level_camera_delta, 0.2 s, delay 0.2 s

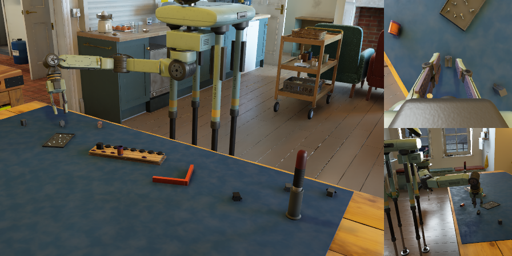R -636 626 1767, 21 91 -36, -86 0 -50, 34. Base. Camera 707, 1 37 93, 100 -2 0

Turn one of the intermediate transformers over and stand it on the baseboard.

R497510503477500488500
